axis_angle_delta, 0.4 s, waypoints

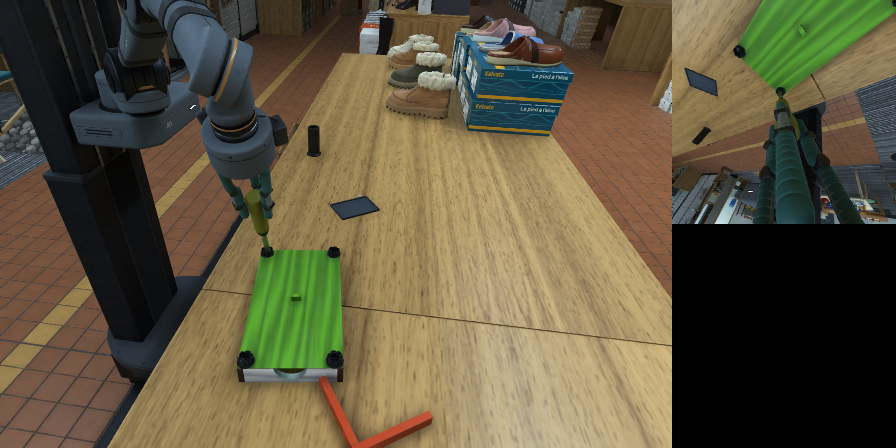R 475 -320 206, -6 39 -92, 13 -91 -40, 34. Base. Camera 708 -931 610, -12 81 -57, 99 15 2

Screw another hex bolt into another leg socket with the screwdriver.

position: 0.2 -0.7 0.0; rotation: 1.00 0.04 -0.09 1.8; gripper: 2.5
base: 0.0 0.0 0.0
